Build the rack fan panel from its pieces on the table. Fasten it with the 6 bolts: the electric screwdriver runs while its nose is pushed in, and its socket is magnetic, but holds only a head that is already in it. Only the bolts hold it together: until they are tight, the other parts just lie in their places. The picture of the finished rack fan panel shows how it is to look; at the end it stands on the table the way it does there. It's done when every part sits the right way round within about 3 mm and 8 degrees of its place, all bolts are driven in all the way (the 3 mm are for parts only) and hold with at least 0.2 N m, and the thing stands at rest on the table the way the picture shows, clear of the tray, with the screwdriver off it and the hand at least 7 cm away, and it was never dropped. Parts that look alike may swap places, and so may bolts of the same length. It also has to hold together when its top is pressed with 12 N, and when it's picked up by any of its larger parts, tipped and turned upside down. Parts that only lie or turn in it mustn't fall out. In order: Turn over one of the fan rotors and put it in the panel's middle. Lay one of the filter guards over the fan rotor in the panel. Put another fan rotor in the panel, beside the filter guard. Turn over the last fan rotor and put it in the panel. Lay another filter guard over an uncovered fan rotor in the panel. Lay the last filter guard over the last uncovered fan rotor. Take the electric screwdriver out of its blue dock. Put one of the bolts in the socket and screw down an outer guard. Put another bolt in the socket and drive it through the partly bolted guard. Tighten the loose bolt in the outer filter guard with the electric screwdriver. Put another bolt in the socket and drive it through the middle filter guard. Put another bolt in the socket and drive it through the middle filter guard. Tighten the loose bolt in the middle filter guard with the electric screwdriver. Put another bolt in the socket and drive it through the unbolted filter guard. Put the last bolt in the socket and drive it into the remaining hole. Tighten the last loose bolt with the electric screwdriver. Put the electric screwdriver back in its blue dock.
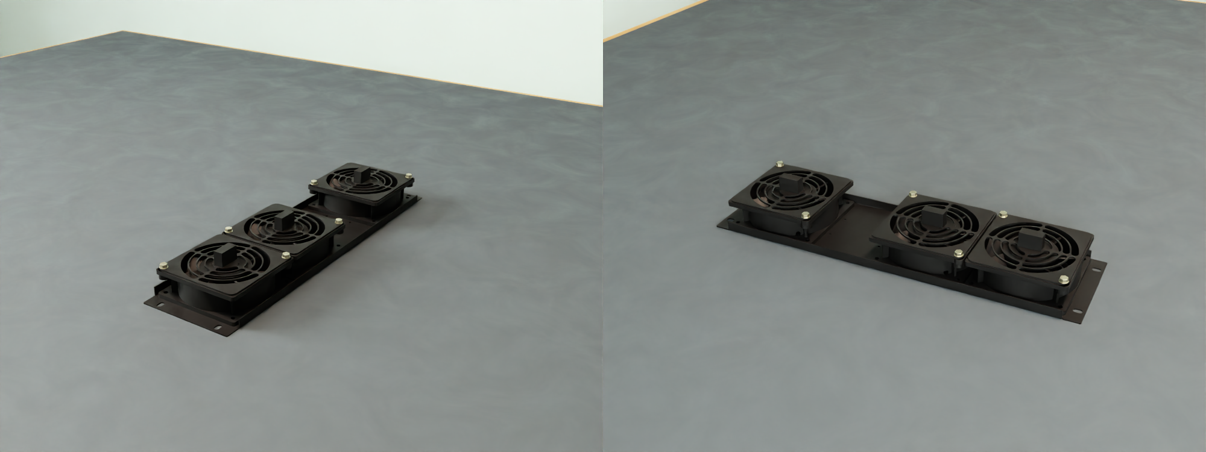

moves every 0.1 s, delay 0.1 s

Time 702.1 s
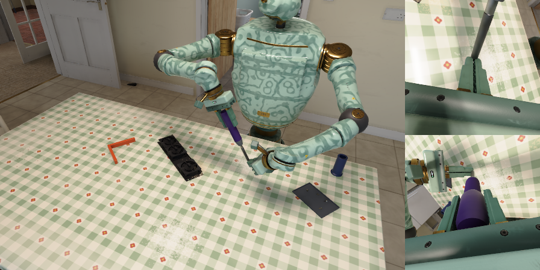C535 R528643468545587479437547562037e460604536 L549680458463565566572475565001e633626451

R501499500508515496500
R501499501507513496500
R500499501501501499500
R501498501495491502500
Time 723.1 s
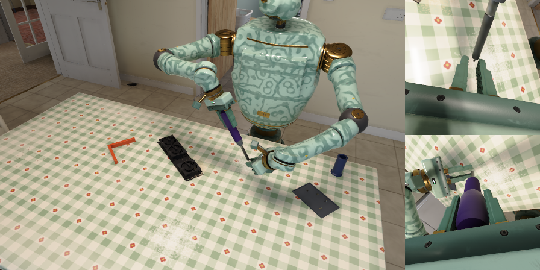C535 R528643468545587480443546568037e460603536 L549680458463565567572475564015e633626451

hold
L501499500
L503497497
L506494492
R498494502 L511489485498502501500
R493489504500500501500 L516487481495505501500
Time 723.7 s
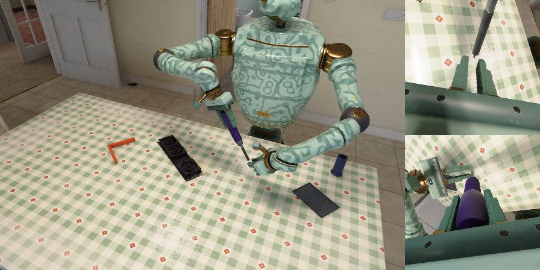C535 R528642468545587480443545568037e460603536 L552677453464566566574477564015e635624451

R481488510500499503500 L519492484490510503500
R469492516501498505500 L521501490485515505495
R460496521503498507500 L521505493482517506500
R455500524503497509500 L522505492481518506500
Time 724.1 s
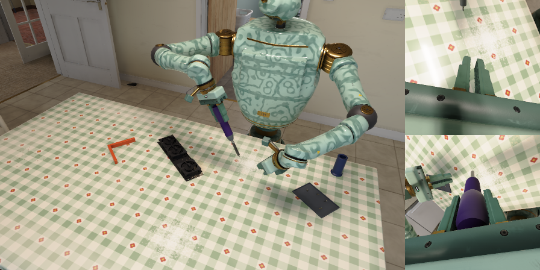C535 R513639476538591484437538568037e456599544 L561677448472578556587496549009e640621450

R453502525503496510500 L522505491482520506500
R452502525504497510500 L522505491482521505500
R451503525504497511500 L522505491483521505500
R451503525504496511500 L522505490484522505500
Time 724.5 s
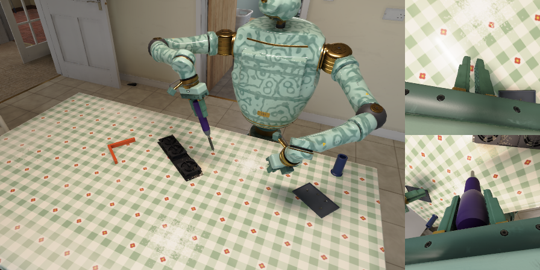C535 R492641486523597490428524566037e452596556 L571680444480589542598513518009e648620450

R452503525504496510500 L522505491485523504500
R451503525503497510500 L522504491485523503500
R450503524503497510500 L523504491486524503500
R452502524504496510500 L523504491487524502500
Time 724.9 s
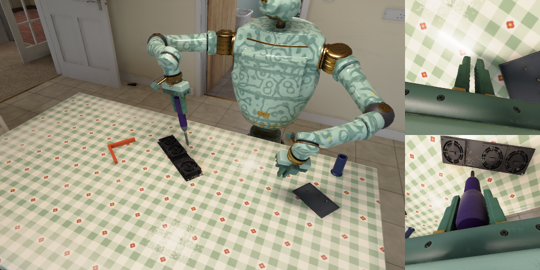C535 R473642495511599495423512563037e450595567 L579681441487595529597518483009e654620451

R457505522504497510500 L523505491488525502500
R464509518503498508500 L523505491489526501500
R478514511502498505500 L524504491490526501500
R492516505 L524504491491526501500
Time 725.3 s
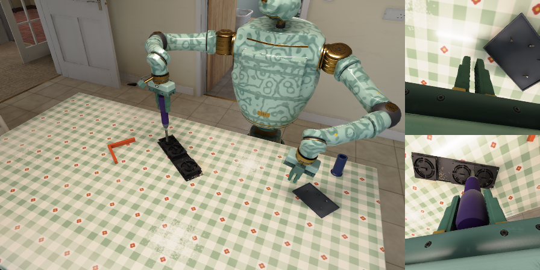C535 R458648502500600500420500560037e450596574 L590684436494599515579514441009e661620453

R499513502 L524505491492526500500
R501508501 L523504492493526499500
L524504492494527500500
L524504492495528500500
